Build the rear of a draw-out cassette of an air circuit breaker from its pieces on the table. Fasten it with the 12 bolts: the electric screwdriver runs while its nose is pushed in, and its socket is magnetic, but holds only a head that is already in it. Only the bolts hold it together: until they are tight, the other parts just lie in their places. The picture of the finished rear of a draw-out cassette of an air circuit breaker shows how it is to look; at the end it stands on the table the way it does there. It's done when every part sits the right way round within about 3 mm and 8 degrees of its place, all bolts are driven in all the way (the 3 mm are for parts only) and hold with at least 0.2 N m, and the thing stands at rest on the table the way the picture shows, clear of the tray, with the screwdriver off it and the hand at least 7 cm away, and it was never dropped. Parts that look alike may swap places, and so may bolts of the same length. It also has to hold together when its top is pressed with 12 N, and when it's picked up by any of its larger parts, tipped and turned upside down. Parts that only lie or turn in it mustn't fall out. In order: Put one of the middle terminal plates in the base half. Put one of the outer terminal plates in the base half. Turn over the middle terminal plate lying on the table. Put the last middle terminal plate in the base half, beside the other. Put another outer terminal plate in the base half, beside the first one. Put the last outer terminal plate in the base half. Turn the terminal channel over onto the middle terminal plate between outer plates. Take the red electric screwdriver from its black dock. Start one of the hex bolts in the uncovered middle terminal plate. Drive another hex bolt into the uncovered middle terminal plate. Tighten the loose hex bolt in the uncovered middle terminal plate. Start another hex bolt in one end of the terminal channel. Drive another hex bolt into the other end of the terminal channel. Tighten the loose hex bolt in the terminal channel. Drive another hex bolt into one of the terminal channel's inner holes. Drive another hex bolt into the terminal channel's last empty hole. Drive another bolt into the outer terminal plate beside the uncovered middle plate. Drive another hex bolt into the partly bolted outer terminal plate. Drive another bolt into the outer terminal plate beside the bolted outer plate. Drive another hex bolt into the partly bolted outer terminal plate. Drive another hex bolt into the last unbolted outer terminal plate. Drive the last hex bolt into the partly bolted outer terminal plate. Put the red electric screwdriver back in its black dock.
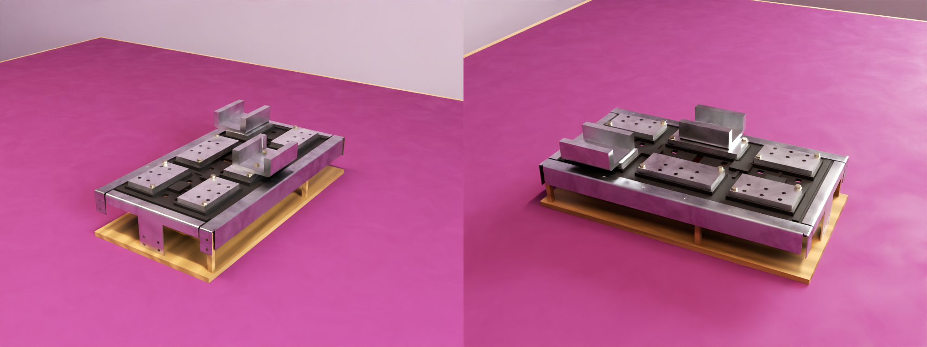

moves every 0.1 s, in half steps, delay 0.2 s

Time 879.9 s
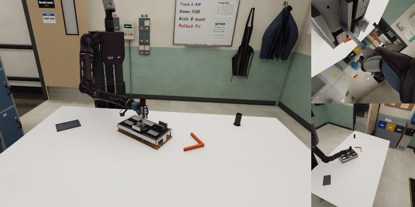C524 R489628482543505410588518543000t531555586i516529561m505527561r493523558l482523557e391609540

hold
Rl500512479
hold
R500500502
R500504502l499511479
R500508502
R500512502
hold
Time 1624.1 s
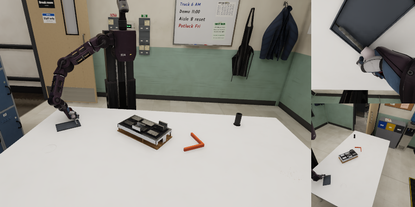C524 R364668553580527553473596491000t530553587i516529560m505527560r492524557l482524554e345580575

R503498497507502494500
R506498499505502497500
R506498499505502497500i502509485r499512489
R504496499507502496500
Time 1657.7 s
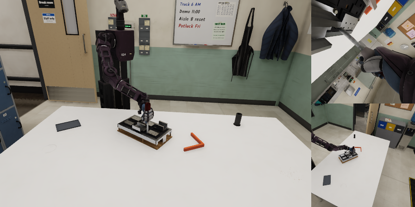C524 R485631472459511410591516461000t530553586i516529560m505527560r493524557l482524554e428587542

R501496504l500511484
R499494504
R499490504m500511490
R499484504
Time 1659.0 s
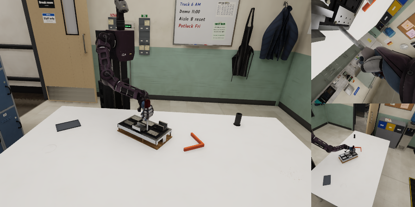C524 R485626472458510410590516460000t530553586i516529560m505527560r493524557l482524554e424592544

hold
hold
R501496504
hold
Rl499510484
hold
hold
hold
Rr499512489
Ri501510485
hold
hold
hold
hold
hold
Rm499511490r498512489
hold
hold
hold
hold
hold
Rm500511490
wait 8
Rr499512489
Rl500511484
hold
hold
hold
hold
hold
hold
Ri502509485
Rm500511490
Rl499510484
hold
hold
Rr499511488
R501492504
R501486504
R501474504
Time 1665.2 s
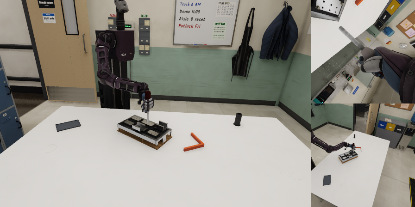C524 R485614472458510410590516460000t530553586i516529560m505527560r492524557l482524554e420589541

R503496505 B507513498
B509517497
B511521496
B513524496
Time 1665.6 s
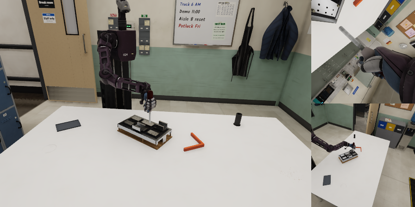C524 R489614473458510410590516460000t530553586i516529560m505527560r492524557l482524554e424589542

B515528496
Rr499512489 B517533495
B519536494
B520539494
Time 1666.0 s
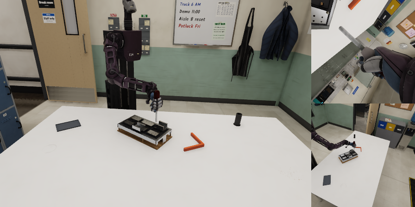C524 R499614475457510410590515459000t530553586i516529560m505527560r492524557l482524554e434589544

Rl500511484 B522543494
B524546493
B526548492
B528552492
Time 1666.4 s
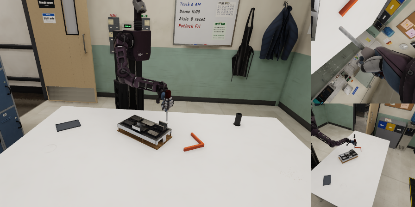C524 R515614478455510411589516457000t530553586i516529560m505527560r493524557l482524554e450589548

B529554492
B530556491
B531559491
B532561490
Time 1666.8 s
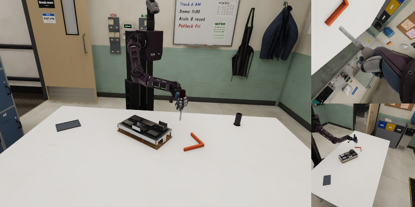C524 R536614481453510412588516455000t530553586i516529560m505527560r493524557l482524554e472589553

Rl499510484 B533562490
Ri500510485 B534564490
B535566490
B535567490
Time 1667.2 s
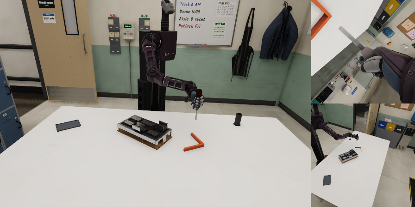C524 R559614484451510414587515452000t530553586i516529560m505527560r493524557l482524554e497589557

Rr499511488 B537569489
B536567489
Rm499511490 B536567489
Ri501509485 B537569489
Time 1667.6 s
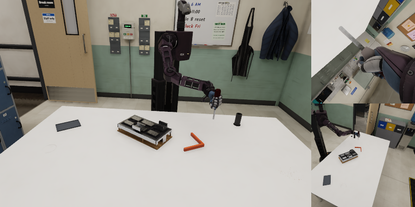C524 R586614487448510415585516450000t530553587i516529560m505527560r493524557l482524554e526589562

B537569489
B537569490
B536568490
B535567490
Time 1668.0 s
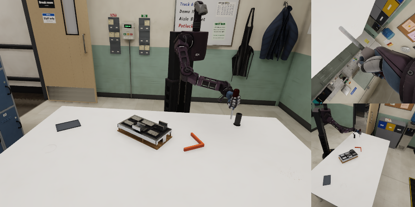C524 R613614488445510417583516447000t530553587i516529560m504527560r493524557l482524554e555589565

B535566489
B535565489
Ri502509485 B533562490
B532561491
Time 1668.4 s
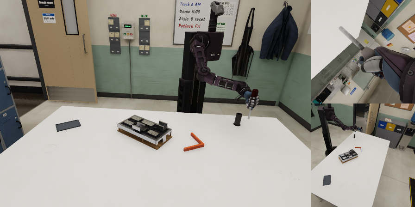C524 R640614489443510419582515444000t530553587i516529560m504527560r493524557l482524554e585589568

B532560491
Rm500511489r498512489 B531557491
B530556491
B528553492
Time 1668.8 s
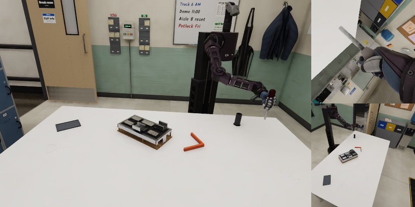C524 R664614489441510420580516442000t530553586i517529560m504527560r493524557l482524554e611589570

B526550492
Rm500511490 B525547492
B523544493
B522541494
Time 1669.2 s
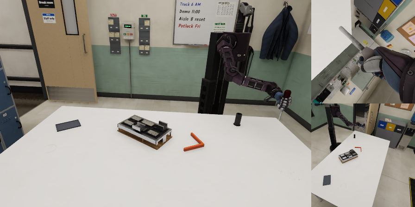C524 R685614489439510422579516440000t530553586i517529560m504527560r492524557l482524554e635589571

Ri501509485 B519537494
B518534495
Rr499512489 B516530495
B514526496
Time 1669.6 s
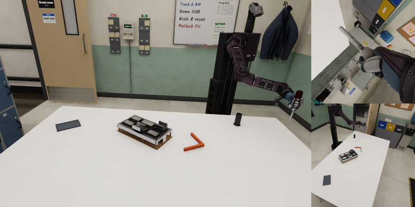C524 R700614488437510423577516439000t530553586i516529560m505527560r492524557l482524554e652589571

B512523496
B510519497
B507515498
B505511499
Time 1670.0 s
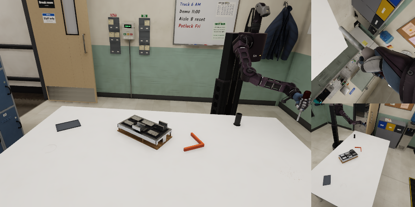C524 R710614487436510424577516438000t530553586i516529560m505527560r493524557l482524554e664589571

B504507499
hold
hold
Rl500511483
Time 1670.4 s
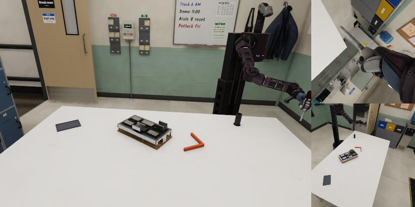C524 R714614487436510424577516438000t530553586i516529560m505527560r493524557l482524554e669589571

hold
hold
hold
hold
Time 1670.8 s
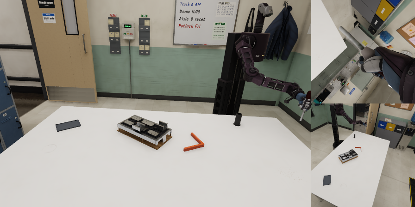C524 R714614487436510424577516438000t530553586i516529560m505527560r493524557l482524554e670589571

hold
hold
hold
Rl499510484
hold
hold
Rr499511488
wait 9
Rr498512489
hold
Rl500511484
R496496509500502500500
R489496515498504499500
R477496524496506499500
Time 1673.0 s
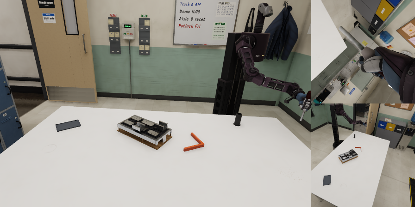C524 R714614487436510424577516438000t530553586i516529560m505527560r492524557l482524554e670589571

R467496533492508500500
R455496546490512500500e460524524
R445494554489514498500e456536539
R436496560489516498500e453544554
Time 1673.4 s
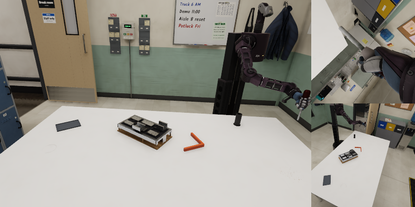C524 R710614491433508426574514434000t530553586i516529560m505527560r492524557l482524554e665591572

R428498562489514498500e452548565
R425500563490512500500r499512489e450546574
R421502564492510500500e447544580
R420504562494508501500e446536585
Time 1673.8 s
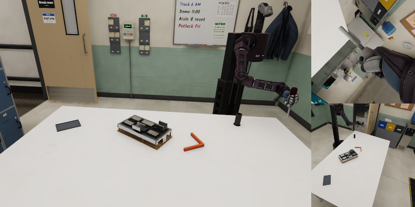C524 R697613502427503432568508427000t530553586i516529560m505527560r492524557l482524554e656599582

R419504556e445528587
R414504551500500500500e435512583
R407504549504496499500m499511490l499510484
R404504545506492501500
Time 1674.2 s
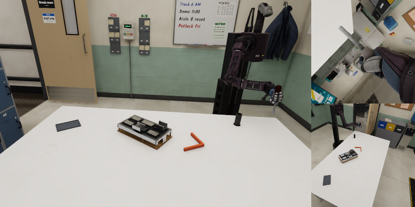C524 R681614514424501435565505424000t530553586i516529560m505527560r493524557l482524554e644606599

R405504543509490502500
R412504537511488502500
R420502533510488500500
R428504527510488500500m500511490
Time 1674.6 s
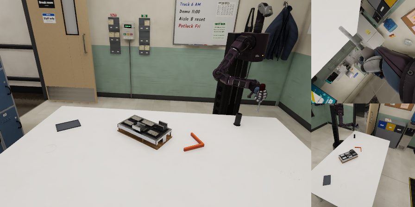C524 R661615523428503431569508428000t530553586i516529560m504527560r493524557l482524554e625599610

R438504523510488500500
R454508515508490500500
R467514510506494501500
R481520507504498501500
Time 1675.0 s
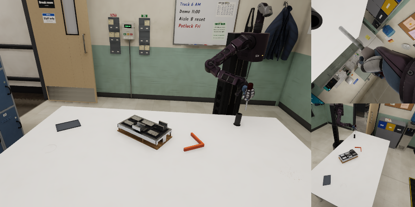C524 R646616528434508425575513436000t530553586i516529560m504527560r493524557l482524554e609583615

R491520504
R497514503
R500504502
hold
